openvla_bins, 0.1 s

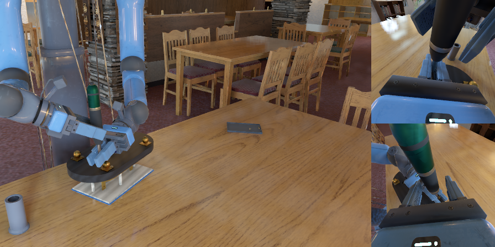R -231 16 875, 79 31 54, 46 29 -84, 60. L -237 96 885, -38 58 -72, -91 -11 40, 14. Base. Camera 573, 3 -92 -38

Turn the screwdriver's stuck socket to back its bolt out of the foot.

128 128 128 128 128 128 161 128 128 128 128 128 128 78 128 128 128
